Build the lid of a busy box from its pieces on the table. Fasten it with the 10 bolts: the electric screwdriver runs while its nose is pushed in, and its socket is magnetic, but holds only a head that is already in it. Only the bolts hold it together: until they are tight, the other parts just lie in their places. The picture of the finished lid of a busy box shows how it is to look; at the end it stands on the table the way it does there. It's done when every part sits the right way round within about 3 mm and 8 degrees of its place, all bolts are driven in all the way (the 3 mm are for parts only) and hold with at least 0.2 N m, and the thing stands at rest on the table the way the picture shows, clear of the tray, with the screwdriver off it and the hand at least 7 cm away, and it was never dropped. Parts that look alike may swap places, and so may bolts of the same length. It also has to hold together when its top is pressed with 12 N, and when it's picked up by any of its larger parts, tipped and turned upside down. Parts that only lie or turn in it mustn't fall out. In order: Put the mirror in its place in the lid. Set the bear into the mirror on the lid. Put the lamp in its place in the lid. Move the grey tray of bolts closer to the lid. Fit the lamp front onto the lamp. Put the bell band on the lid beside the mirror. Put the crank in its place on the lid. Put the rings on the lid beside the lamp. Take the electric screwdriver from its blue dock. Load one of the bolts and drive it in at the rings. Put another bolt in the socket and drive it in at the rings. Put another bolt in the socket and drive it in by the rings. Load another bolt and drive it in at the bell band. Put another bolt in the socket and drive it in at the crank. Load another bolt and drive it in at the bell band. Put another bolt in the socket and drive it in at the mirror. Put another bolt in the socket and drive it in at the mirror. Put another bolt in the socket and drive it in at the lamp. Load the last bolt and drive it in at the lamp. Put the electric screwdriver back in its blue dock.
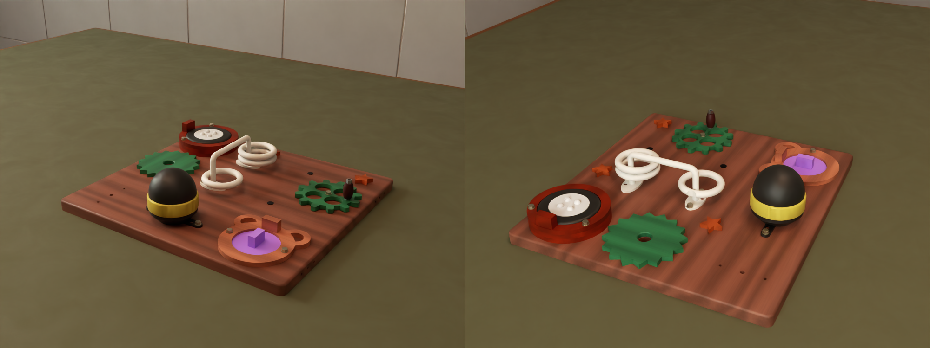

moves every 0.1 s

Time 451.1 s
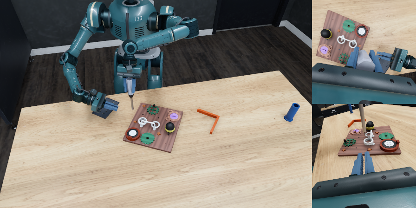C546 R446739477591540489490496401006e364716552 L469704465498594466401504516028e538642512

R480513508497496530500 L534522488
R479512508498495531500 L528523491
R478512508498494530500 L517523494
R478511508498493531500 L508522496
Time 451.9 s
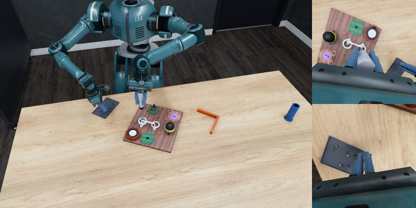C546 R428751484524597498516494401006e359692541 L479721461498594466401504517028e547650512

R480506506502493526500
R483504506502494521500
R489501504502496514500
R494501502502498508500
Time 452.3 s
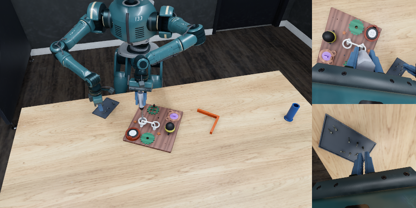C546 R421754487497600502524503403006e364687536 L479721461498594466401504517028e547650512

R498501501501499503500
hold
hold
hold
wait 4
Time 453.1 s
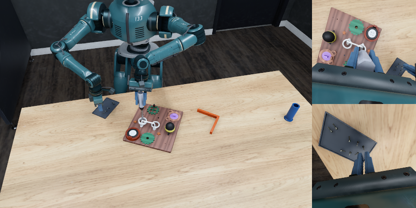C546 R421754487496600503524503403006e364687536 L479721461498594466401504517028e547650512

hold
hold
hold
hold
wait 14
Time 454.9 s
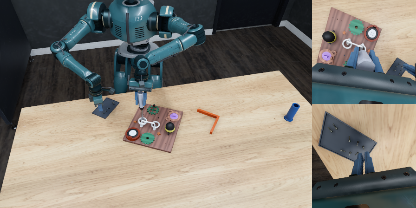C546 R421754487496600503524503403006e364687536 L479721461498594466401504517028e547650512

hold
hold
hold
hold
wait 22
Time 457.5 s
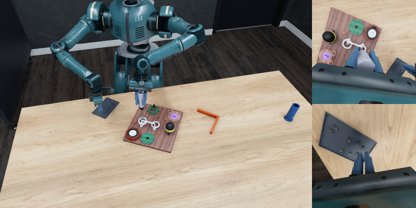C546 R421754487496600503524503403006e364687536 L479721461498594466401504517028e547650512

hold
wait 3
R500501500
R500504500 L500500500
R500508500 L500501500
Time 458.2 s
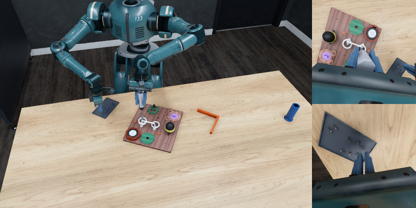C546 R421755487496600503524503403006e365687536 L479721461498594466401504517028e547651512

R500511500 L500503500
R500513500 L500504500
R501515499 L500506500
R501513499 L500506500
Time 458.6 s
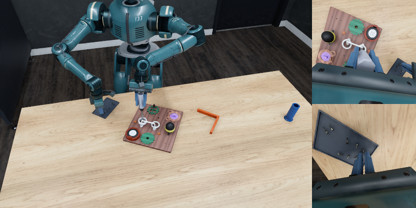C546 R421760487496600503524504403006e366690536 L479723461498594466401504517028e547652512

R500509500 L500505500
R499505500 L500505501
R500504500 L500506501
hold
